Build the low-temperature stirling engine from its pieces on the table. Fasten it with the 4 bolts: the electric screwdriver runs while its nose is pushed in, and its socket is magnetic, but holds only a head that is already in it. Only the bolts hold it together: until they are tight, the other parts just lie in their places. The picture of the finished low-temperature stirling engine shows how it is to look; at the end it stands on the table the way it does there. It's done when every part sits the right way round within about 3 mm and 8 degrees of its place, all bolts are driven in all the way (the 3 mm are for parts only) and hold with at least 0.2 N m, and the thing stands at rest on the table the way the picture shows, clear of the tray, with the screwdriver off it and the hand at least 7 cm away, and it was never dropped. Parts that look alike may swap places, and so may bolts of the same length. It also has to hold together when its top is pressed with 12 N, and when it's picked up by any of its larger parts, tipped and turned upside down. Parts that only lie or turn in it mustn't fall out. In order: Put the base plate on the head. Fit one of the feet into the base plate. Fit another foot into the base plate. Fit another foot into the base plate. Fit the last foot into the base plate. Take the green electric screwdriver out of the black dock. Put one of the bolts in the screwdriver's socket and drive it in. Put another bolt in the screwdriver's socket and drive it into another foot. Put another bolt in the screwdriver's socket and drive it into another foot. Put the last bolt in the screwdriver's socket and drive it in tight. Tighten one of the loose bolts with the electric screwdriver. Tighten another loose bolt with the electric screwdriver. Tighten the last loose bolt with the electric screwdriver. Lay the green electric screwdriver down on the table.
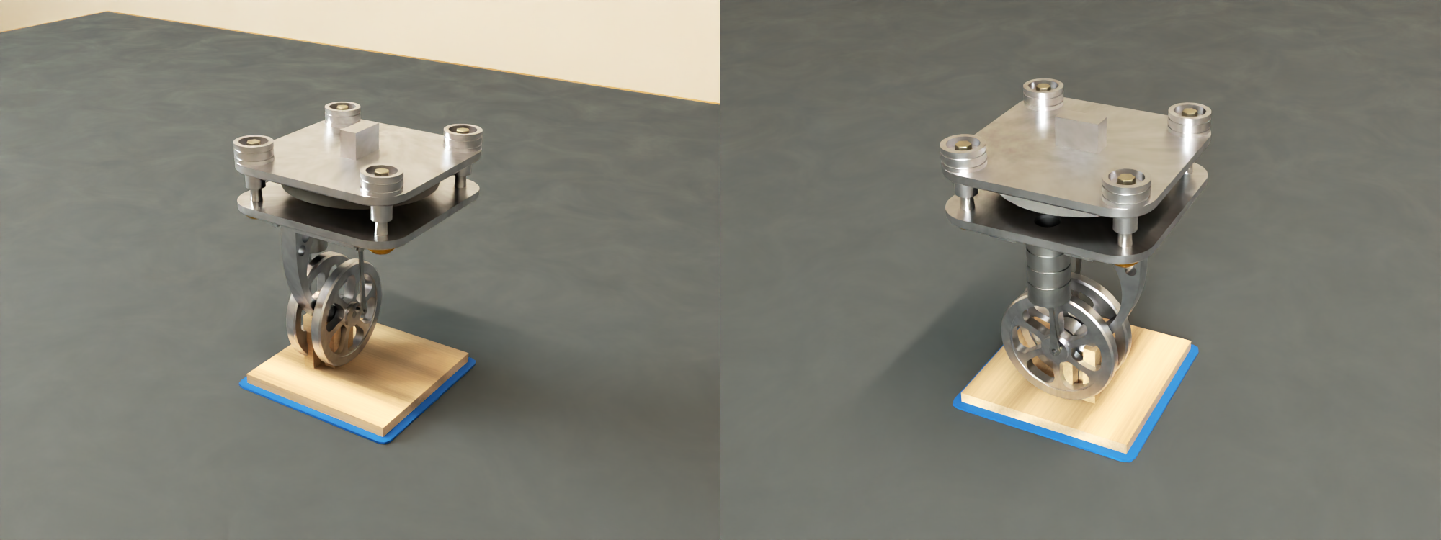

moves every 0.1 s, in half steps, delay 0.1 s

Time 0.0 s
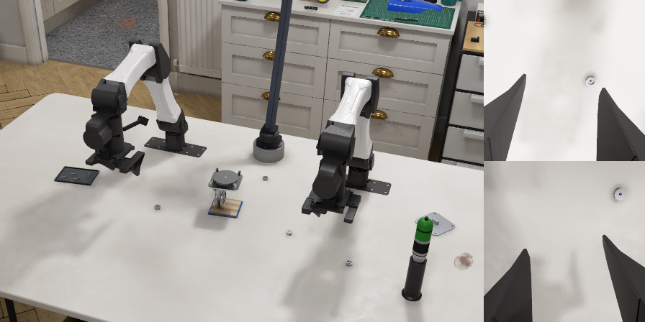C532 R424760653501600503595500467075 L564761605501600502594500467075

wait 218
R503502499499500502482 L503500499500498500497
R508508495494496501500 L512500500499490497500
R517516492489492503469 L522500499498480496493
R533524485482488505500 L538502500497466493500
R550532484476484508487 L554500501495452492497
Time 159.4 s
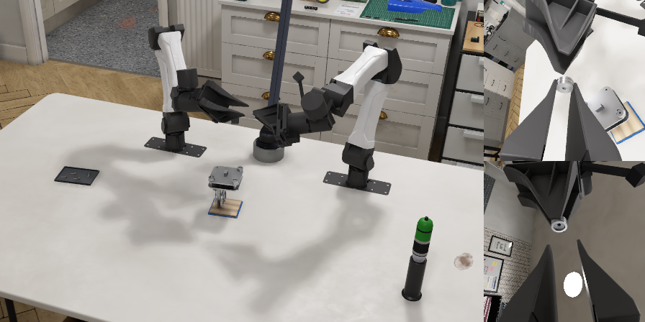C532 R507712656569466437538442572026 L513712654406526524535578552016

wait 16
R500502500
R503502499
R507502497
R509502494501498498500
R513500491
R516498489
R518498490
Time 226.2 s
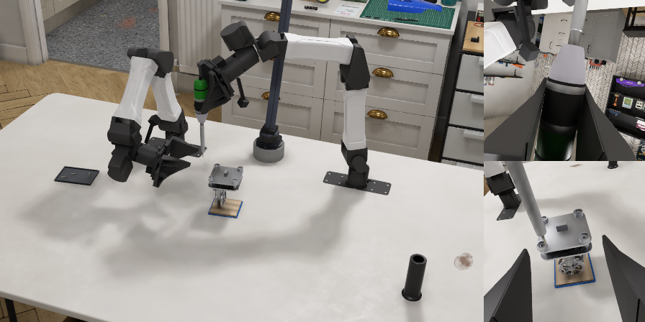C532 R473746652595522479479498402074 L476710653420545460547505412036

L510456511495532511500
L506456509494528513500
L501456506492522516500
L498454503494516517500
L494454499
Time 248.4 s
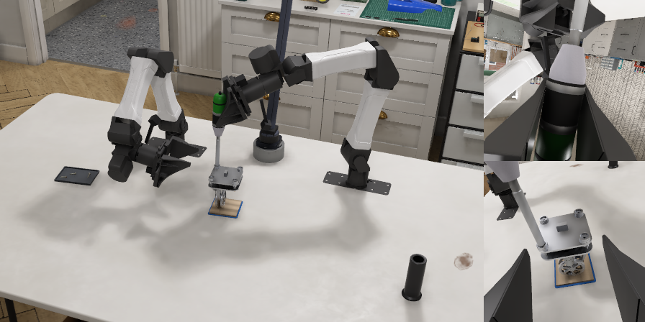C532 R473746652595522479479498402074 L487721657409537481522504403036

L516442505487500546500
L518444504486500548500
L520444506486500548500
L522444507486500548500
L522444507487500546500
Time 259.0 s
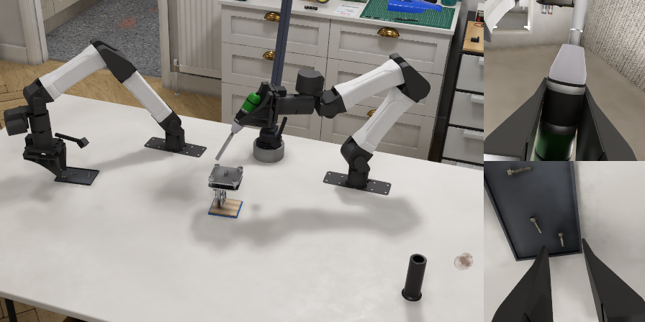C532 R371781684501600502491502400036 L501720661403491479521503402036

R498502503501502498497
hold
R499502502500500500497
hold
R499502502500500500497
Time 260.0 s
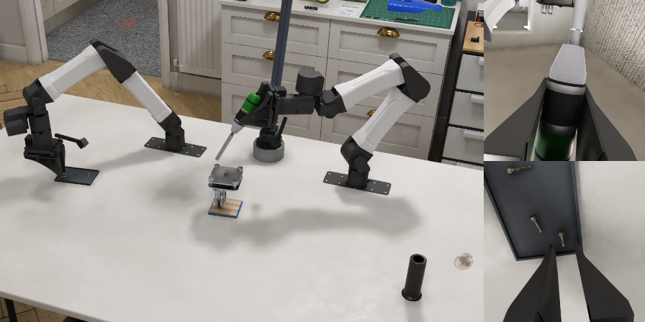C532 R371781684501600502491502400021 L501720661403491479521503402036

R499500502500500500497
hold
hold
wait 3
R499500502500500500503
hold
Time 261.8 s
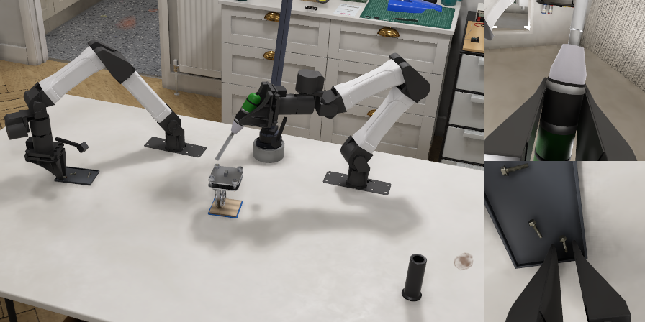C532 R371785685500600503489503401016 L501720661403491479521503402036

hold
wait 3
R499506502500500500503
hold
R500506500500500500497
hold
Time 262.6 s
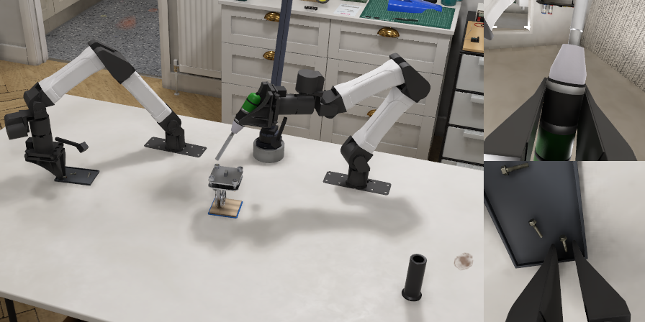C532 R370785685500600503489503401017 L501720661403491479521503402036

hold
R502506501
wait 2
R501506503501500498503
hold
R502506501501500498497
hold
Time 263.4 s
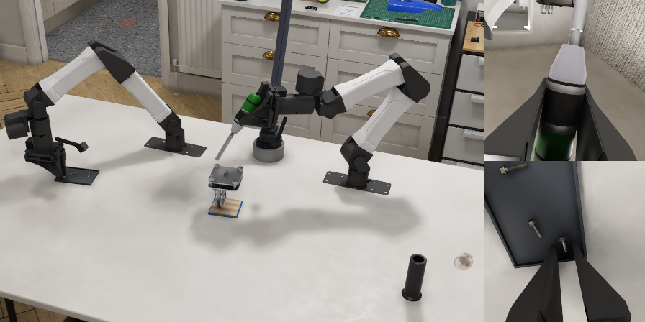C532 R370785685501600502489502401017 L501720661403491479521503402036

R500506500500500500496
hold
R502506501501500498497
hold
R500506500500500500497
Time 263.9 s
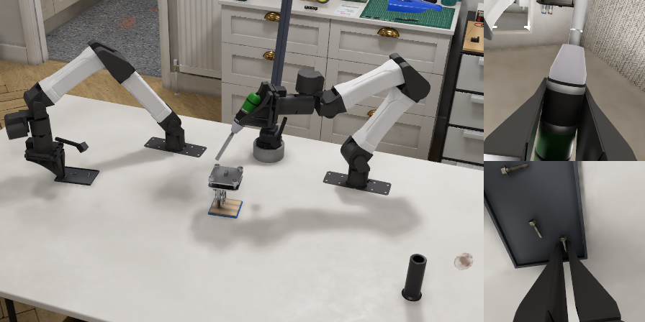C532 R370785685501600502489502401008 L501720661403491479521503402036

hold
R501506503501502498497
hold
hold
R500506500500500500506
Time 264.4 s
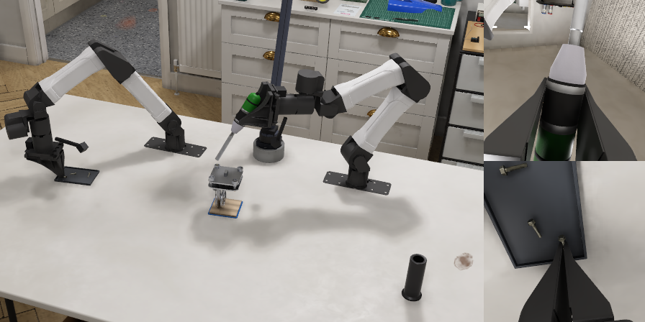C532 R370785685501600502489502401001 L501720661403491479521503402036

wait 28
R502504501
R501498503
R504490500501500498500
R514478492498500496500
R528470482493500496500
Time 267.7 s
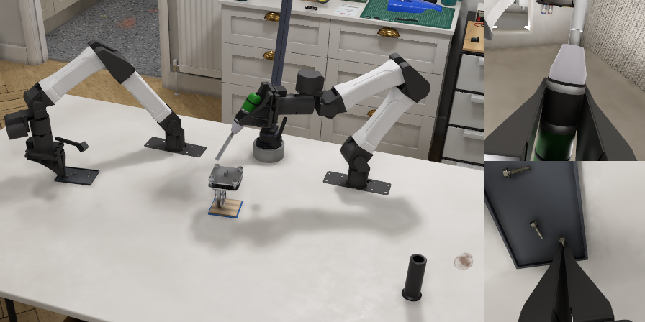C532 R372784685502600503489503401002 L501720661403491479521503402036

R545464469487498494500
R569464458483496489500
R590468455481496486500
R601474455478494482500
R609476457479494477500
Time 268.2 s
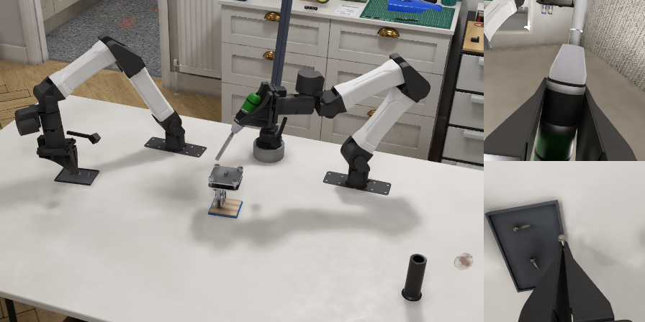C532 R386777676510599490491491401002 L501720661403491479521503402036

R609476457480496476500
R608476456482496472500
R608476456484496469500
R609476455486496465500
R610474456488496462500 L499422502491502525500
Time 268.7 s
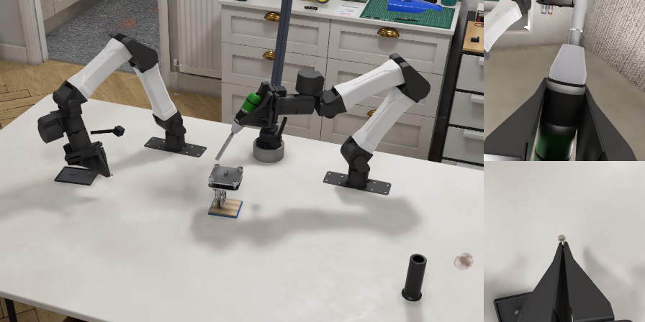C532 R413772665534591476491478403002 L501720661403491479521503402036

R611470459490496459500 L489416498491504522500
R612464464492496457500 L474402496489508517500
R613460470494496454500 L457388490486512510500
R613456474497496451500 L442374483483518504500
R610452479501496449500 L433368475484524499500
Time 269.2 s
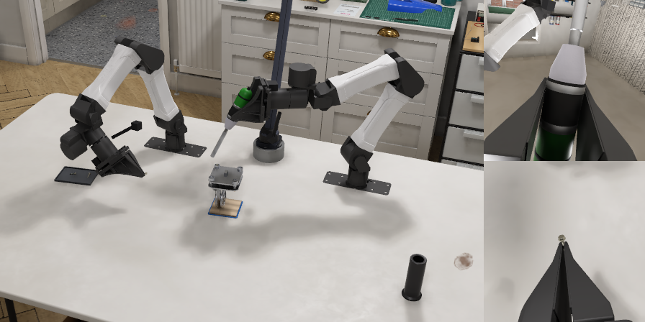C532 R437765656562573471486474404002 L497717660401496484516500401036

R609448484505496447500 L429370470486528496500
R609446488512496444500 L433378468489528495500
R599448493515496446500 L447398472492526497500
R584454498515496450500 L463418477493522503500
R564462500513498461500 L477434483492516509500
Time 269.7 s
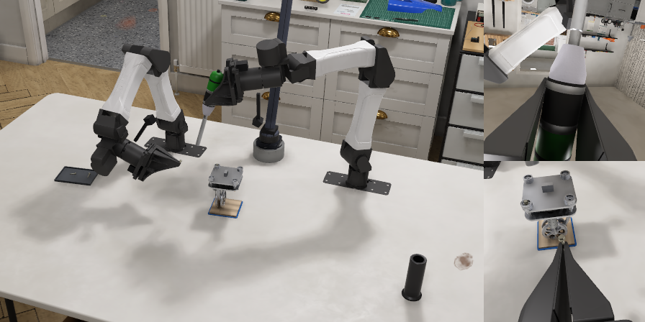C532 R465751652590537477480488403002 L481702653402518509491498400036

R545472500513498472500 L485444490
R526484500508500484500 L490446494489504517500
L493446496490502520500
R503498502
hold
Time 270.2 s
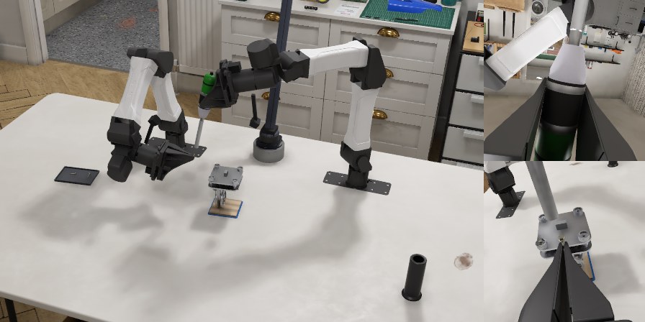C532 R473746652595523479479498402002 L478704652403522514486500401036

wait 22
L496440500
R500498500 L496444500
L498448496
L497450498
L497450501488502523500
R500500500 L498448499
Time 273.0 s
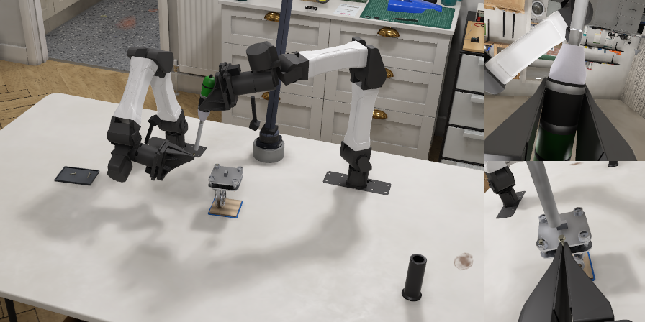C532 R473746652595523479479498402002 L478706652403522514486500401036

L497444501
L496440502
L496438500
L496438500
R500498500 L497440501
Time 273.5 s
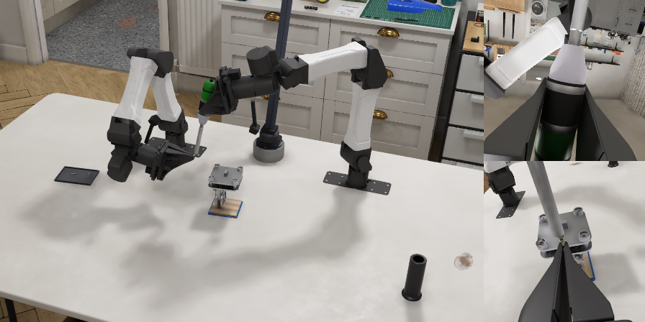C532 R473746652595523479479498402002 L478708652403522514486500401036

R501496498499500497500 L497444501490500520500
R501494498 L497450501491500518500
R499492497499502497500 L497454501492502516500
R499490497500502496500 L497460501493502515500
R500488496499502494500 L495464504494502513500
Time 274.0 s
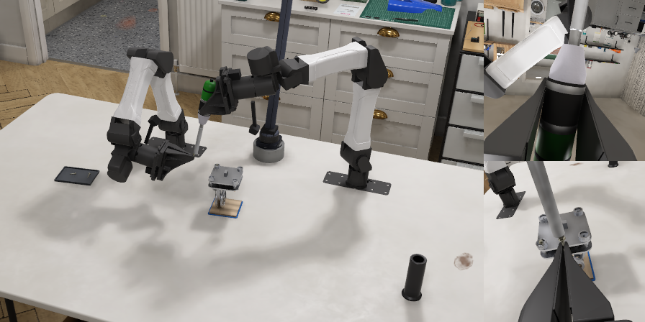C532 R473746652595523479479498402002 L478708652403521514486500401036

R500486496 L494466501
R500484496 L494468499494500510500
R499484497497502493500
L494466499
R500484496 L492466497
hold
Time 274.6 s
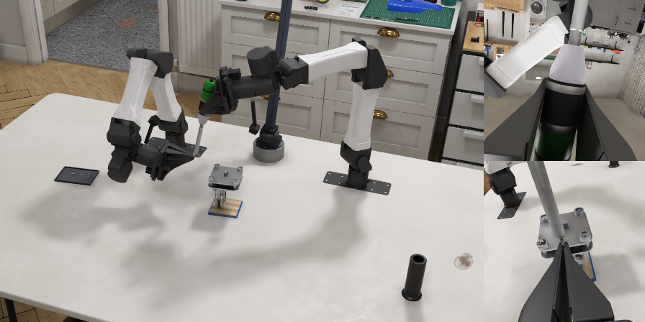C532 R473746652595522480480498402002 L478708652403522514486500401036

R499484494 L492466497
L492464497
L490464496
L489464498
L487464499495502511500
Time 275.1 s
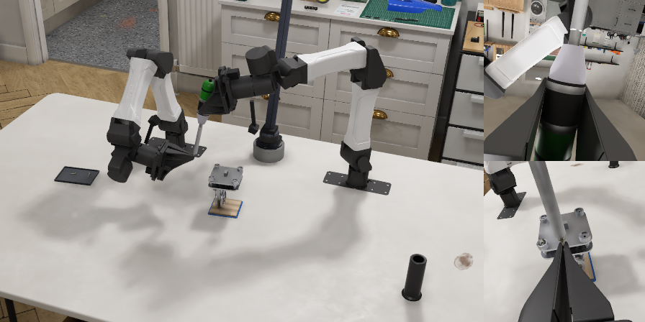C532 R473746652595522480480498402002 L477708652403522514486500401036

L486464496496502507500
R499484494 L480464497496502502500
L480464494497500501500
L480468494498498499500
R500482496 L482470496498496499500
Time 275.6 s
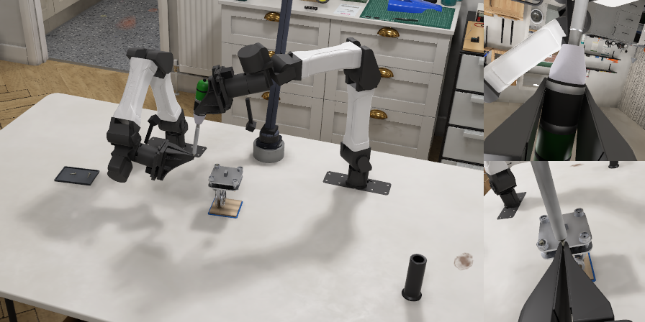C532 R473746652595522480480498402002 L475708651405528514486503401036

R499482494497504493500 L486472496499490502500
R499482494 L489474495500482504500
R500480496 L492474497499476506500
L494470499499476506500
L496470500499480509500
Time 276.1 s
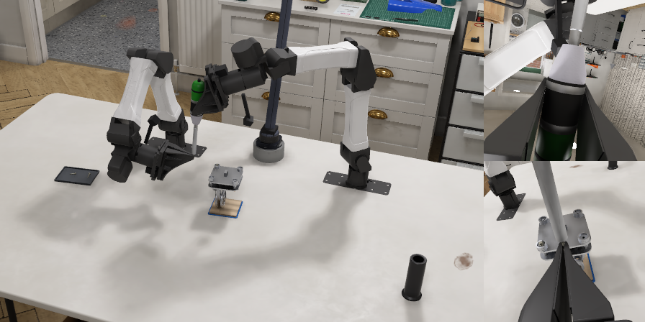C532 R473745652595521479479498402002 L473708650406533502500506400036

R500482496497504493500 L497468498498484511500
L497468501498492511500
hold
hold
R499482497497502493500
hold
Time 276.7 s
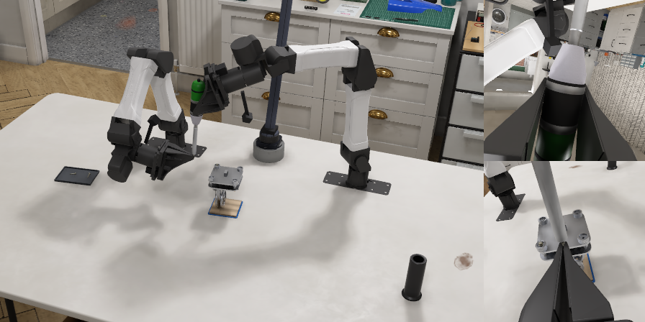C532 R473745652595521479479498402001 L473708650406534494509507401036

hold
hold
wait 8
R499482494497502493514
R499484494497502493506 L496464502
R500486496498502496540 L497458501496500514500
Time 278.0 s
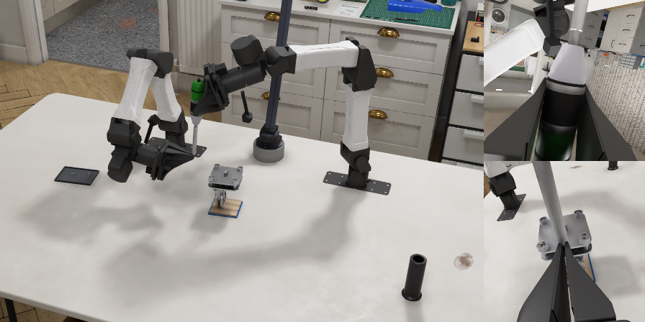C532 R473745652596521479479498402012 L473708650406534494509507401036

R499490497499502497540 L494446501494500517500
R498496499499502497540 L491438504492502521500
R502500501500500500540 L491428499491502525500
R502504501502500501526 L491420499490502527500
R499506502501500503500 L491416504489502529500
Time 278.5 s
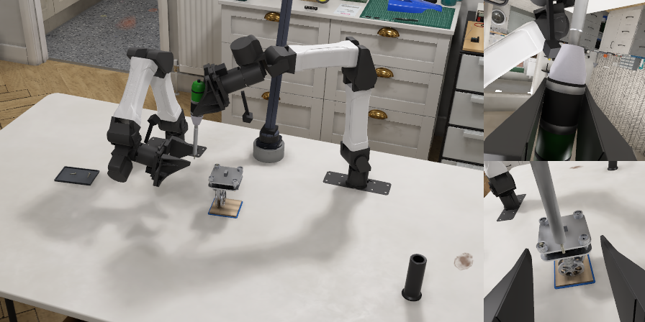C532 R473745652595521479479498402075 L473708650406534494509507401036

L493416500489500529500
R502502501 L495416497
L499422494490500524500
L507428493491496522500
L518434483491490518500
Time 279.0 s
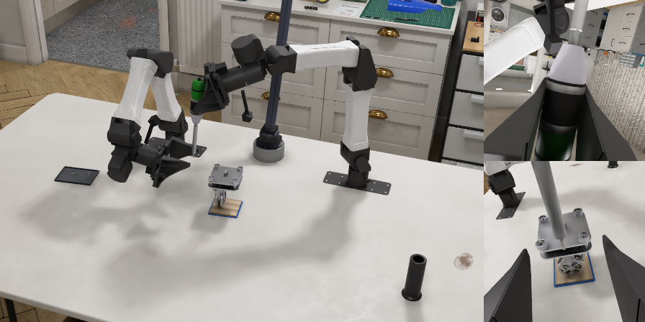C532 R473746652595522479479498402075 L473707649406534493510507401036

L531442470493482515500
L543452458494478510500
L552460455494474506500
L555466454495472504500
L548466457495474504500
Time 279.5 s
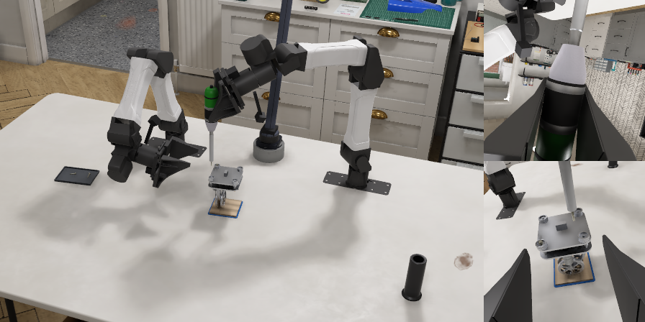C532 R473746652595522479479498402075 L484711642412542478527506404036

L539466461493478507500
L525462471493484512500
L513458480492490514500
L501454487492494516500
L495450490
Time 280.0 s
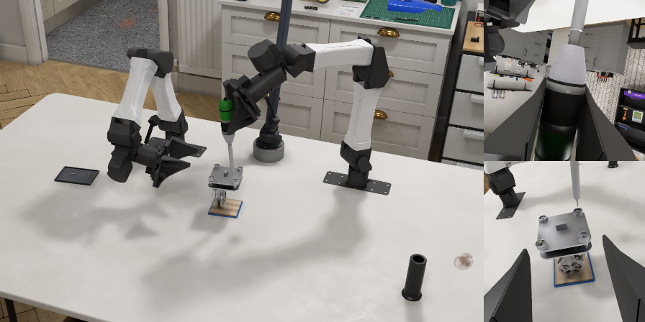C532 R473746652595522479479498402075 L494716636421551467541504409036

hold
hold
L486442492
hold
hold
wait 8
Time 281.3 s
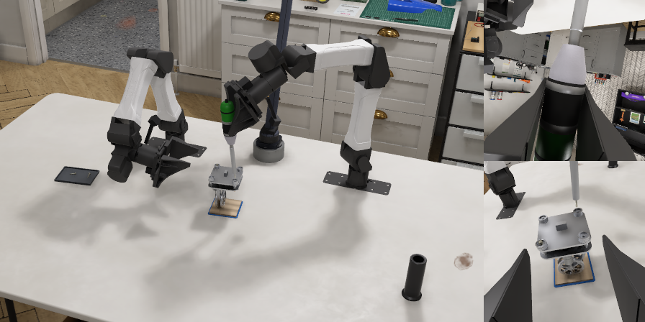C532 R473746652595522479479498402075 L495717636421552467542505409036

hold
hold
hold
hold
hold
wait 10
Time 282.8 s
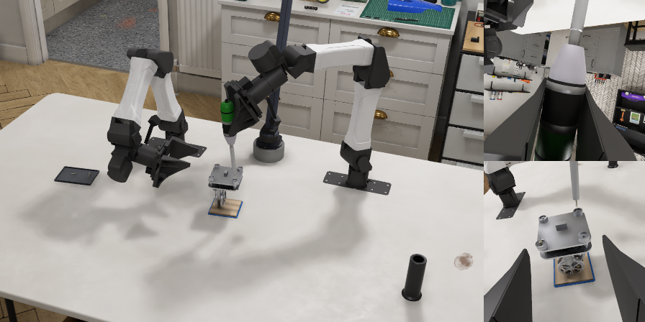C532 R473746652595522479479498402075 L495717636421552467542505409036

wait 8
L486442492
hold
L487444490
L488446493
L488450493
L489450491
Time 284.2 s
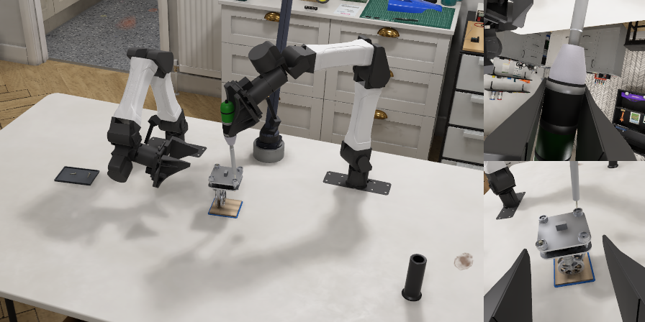C532 R473746652595522479479498402075 L495717636421552467541505409036

L486450492
L486448492
hold
L486444492
L485444490
